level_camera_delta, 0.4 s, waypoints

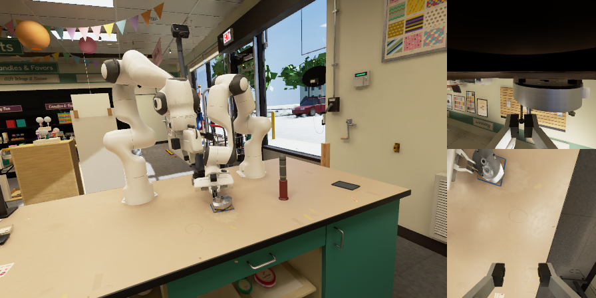R -140 178 808, 3 100 2, 51 0 -86, 42. L -72 407 1040, 7 33 -94, 100 0 8, 6. Camera 1227, -1 18 98, 100 7 0

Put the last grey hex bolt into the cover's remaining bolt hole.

R500500500500502501500 L500506500499499501494
